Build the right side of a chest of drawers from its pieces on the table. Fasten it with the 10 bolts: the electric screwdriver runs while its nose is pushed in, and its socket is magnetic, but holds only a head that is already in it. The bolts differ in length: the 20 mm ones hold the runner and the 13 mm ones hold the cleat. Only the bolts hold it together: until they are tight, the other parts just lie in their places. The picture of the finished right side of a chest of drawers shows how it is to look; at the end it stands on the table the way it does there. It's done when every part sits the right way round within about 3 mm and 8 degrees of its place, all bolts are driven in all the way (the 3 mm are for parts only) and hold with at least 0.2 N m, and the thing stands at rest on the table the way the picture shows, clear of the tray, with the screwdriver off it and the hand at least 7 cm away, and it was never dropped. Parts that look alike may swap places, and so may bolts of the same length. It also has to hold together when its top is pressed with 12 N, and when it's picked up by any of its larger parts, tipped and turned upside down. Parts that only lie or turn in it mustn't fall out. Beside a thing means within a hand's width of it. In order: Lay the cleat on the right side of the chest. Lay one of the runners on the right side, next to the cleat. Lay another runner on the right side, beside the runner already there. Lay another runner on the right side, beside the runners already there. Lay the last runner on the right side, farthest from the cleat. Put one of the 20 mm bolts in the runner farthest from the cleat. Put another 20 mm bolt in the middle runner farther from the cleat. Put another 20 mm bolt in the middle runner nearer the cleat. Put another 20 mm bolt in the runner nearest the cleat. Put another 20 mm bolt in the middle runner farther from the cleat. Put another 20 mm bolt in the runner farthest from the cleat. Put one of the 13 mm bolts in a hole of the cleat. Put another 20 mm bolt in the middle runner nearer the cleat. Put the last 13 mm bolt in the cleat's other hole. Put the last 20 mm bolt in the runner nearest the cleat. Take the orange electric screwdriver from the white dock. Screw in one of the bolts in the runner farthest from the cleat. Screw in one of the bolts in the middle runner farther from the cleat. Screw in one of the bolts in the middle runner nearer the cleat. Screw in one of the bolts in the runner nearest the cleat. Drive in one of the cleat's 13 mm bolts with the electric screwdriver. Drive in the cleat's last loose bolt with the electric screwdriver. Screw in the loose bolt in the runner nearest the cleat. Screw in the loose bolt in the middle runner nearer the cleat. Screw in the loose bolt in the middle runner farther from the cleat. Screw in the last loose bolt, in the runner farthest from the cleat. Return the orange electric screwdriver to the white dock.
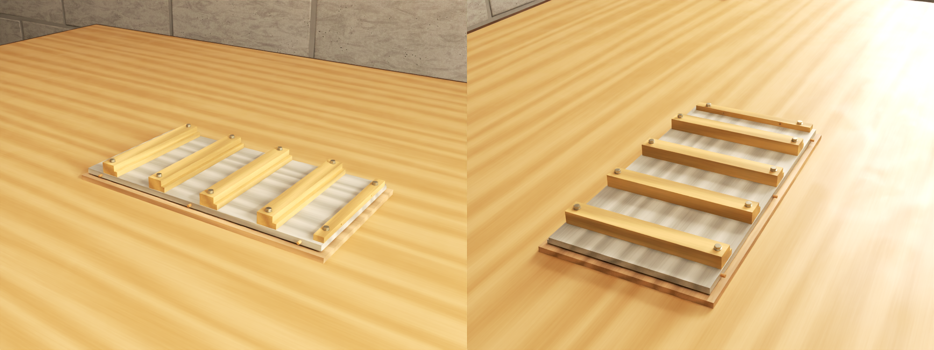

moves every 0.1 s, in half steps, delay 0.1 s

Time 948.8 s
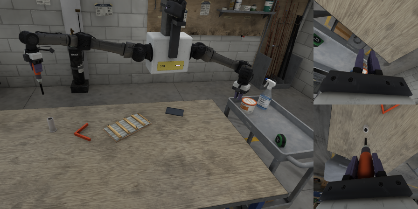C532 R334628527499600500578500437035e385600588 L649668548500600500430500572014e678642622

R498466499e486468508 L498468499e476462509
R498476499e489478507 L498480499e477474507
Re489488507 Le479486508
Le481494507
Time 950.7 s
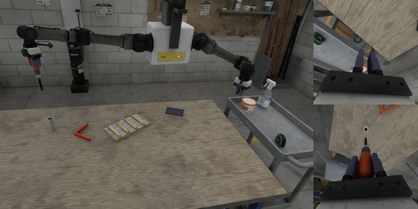C532 R333624527500600500578500437035e383596589 L649663548500600500430500572014e675637623

B492501492
B479502477
B463503460
B451503447
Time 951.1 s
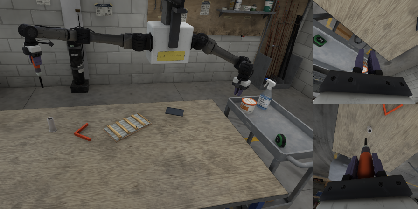C532 R326624547500600500574500432035e380596606 L643663548500600500435500576014e673637622

B445501442
B446499443
B453497450
L501498498 B466496463
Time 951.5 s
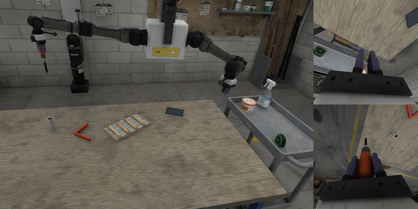C532 R309624605500600500561500421035e372596653 L622664554500600501449499586014e664637620

B483498480
hold
hold
hold
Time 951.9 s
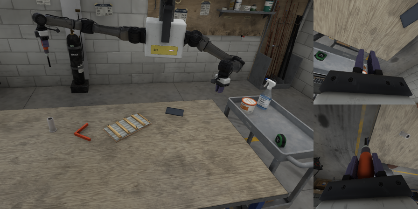C532 R307624615500600500559500419035e371596662 L618663553500600500452500587014e662637619

hold
hold
hold
hold
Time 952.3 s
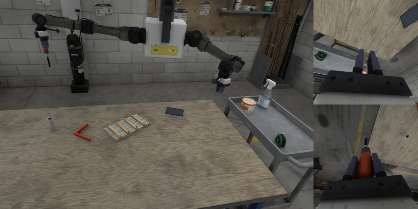C532 R307624615500600500559500419035e371596662 L617663554500600500452500587014e662637619

hold
hold
hold
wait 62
R503500497500498500500
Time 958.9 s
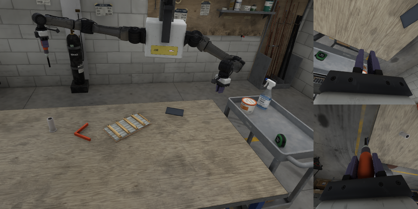C532 R307624615500600500559500419035e371596662 L617663554500600500452500587014e662637619

R516506488500492500500
R534516476500486500500
R557528462500478500500
R572536452500470500500
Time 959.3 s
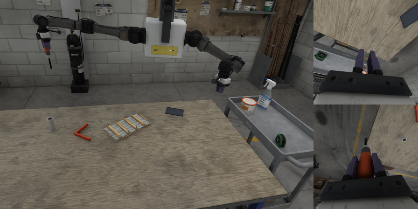C532 R314627611499600500566501425035e372596666 L617663554500600500452500587014e662637619

R578540446498468499500
R580540446499468498500
R580540448501466498500
R580540448500466500500
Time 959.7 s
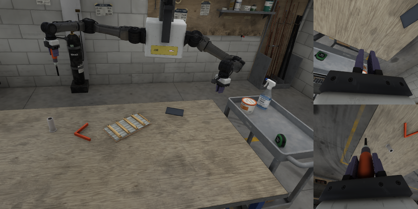C532 R330637599499600500583501444035e372596669 L617663554500600500452500587014e662637619

R581538449498468499500
R581538449498468499500
R580540448500466500500
R578540446501466498500
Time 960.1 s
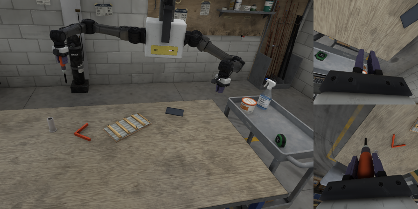C532 R348646589499600500594501465035e372596666 L617663554500600500452500587014e662637619

R578540446501468498500
R580540446500468500500
R580540446500466500500
R580538446500466500500
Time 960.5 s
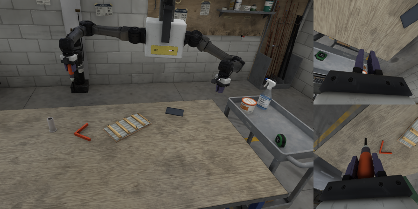C532 R365655577499600500599501489035e370599658 L617663554500600500452500587014e662637619

R580538446498468499500
R580538448498468499500
R579538450500468500500
R580538448500466500500
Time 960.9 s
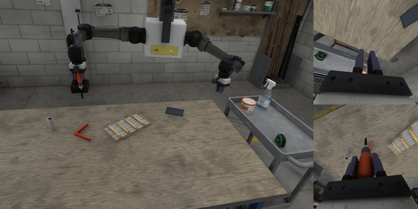C532 R382663566499600499599501513035e370603645 L617663554500600500452500587014e662637619

R580538446500468500500
R580540446500468500500
R581540449500468500500e517526426
R580540448500466500500
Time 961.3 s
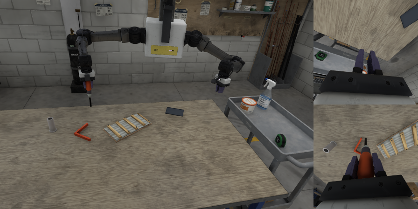C532 R399672555499600500593501536035e373610630 L617663554500600500452500587014e662636619

R578538446500466500500
R578540448501468498500e529530423
R580540448498468499500
R573538450498470499500
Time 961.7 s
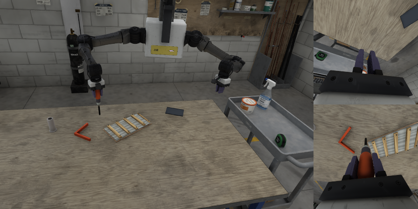C532 R416681543500600499582501558035e379616614 L617664554500600500452500587014e662638619

R560544459500476500500
R541546472500484500500
R520538489500490500500
R505526497
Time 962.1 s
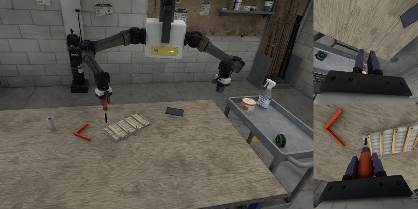C532 R425690537500600500573500568035e385622604 L617663554500600500452500587014e662637619

R498512499
hold
R500498500
R500498500
hold
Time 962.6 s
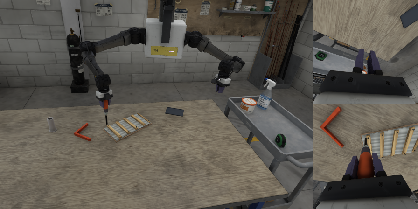C532 R425692537500600500573500569035e385622604 L617663554500600500452500587014e662637619

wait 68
R503498503
R508500507
R510502507
R510504507
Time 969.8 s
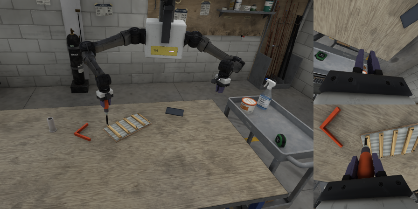C532 R427693538500600500573500569035e385623604 L617663554500600500452500587014e662637619

R507504504
R502504501
R500504500
hold
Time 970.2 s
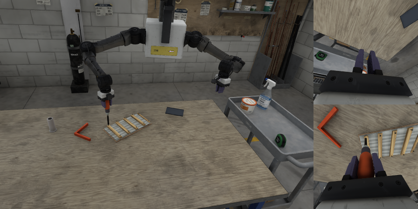C532 R427694539500600500573500569035e386623604 L617663554500600500452500587014e662637619

R500502500
R498502499
R498504499
hold
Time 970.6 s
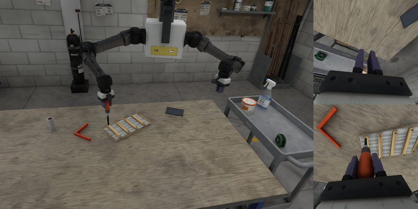C532 R427695539500600499573500569035e386624604 L617663554500600500452500587014e662637619

R500502500
R499506502
R499508504
R500508506
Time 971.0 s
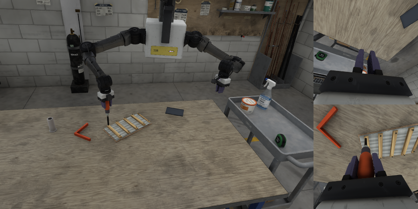C532 R427695539500600499573500569035e386624604 L617663554500600500452500587014e662637619

R500508506
R500510506
hold
R498510506
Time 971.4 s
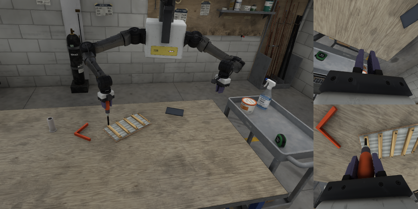C532 R427696539500600498573501569035e385624605 L617663554500600500452500587014e662637619

R498512506
hold
R499508504
R499510504
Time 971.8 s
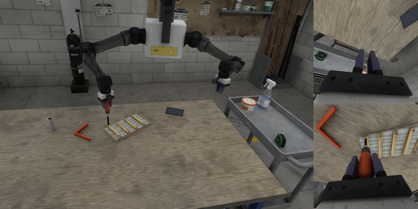C532 R427696539501600498573501569035e385624605 L617663554500600500452500587014e662637619

hold
R501510504
hold
hold
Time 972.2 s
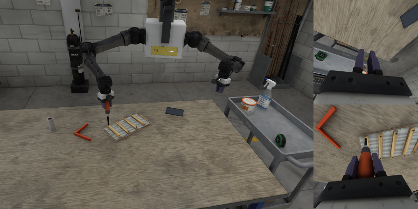C532 R427697539501600499573501569035e386624605 L617663554500600500452500587014e662637619

hold
hold
Re510582530
hold
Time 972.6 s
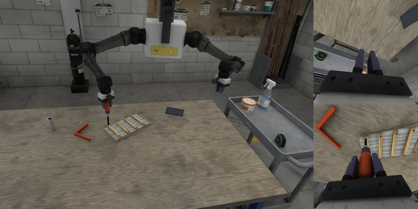C532 R428696539500600499572501569035e386628606 L617663554500600500452500587014e662637619

hold
R496512505
R497510503
R499512504
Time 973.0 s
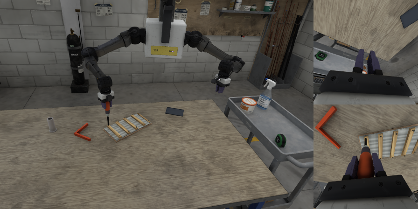C532 R427697539501600499573500569035e387634609 L617663554500600500452500587014e662637619

hold
hold
R499512504
hold
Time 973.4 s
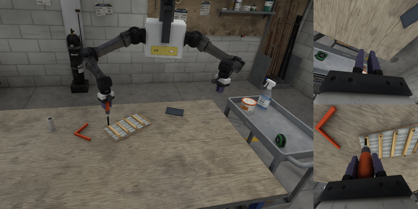C532 R427697539501600499573500569035e387634609 L617663554500600500452500587014e662637619

hold
R498514506
hold
hold
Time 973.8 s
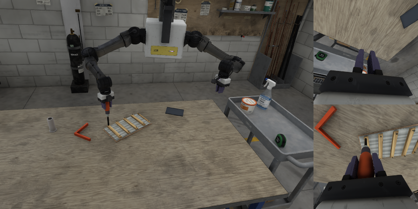C532 R427697539501600499573500569035e387634609 L617663553500600500452500587014e662637619

hold
hold
hold
R501514504
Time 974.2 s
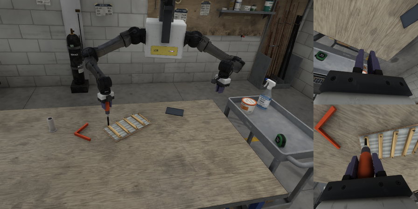C532 R427697539501600499573500569035e387634609 L617663554500600500452500587014e662637619

hold
hold
hold
hold
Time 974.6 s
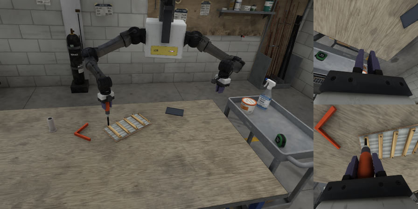C532 R427698539501600499573500569035e387635609 L617663554500600500452500587014e662637619

R498514506
hold
hold
hold
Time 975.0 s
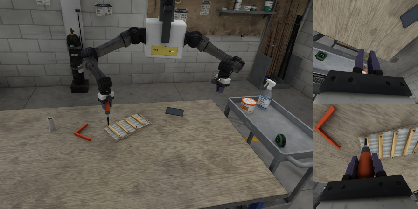C532 R427698539501600499573500569035e387635609 L617663554500600500452500587014e662637619

hold
hold
hold
hold
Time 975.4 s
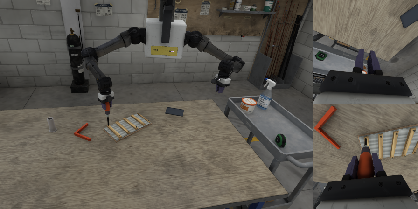C532 R427698539501600499573500569035e387635609 L617663554500600500452500587014e662637619

hold
R499514504
hold
hold
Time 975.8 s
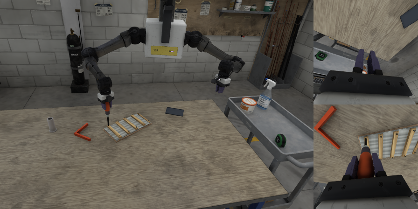C532 R427698539501600499573500569035e387635609 L617663554500600500452500587014e662637619

hold
hold
hold
hold
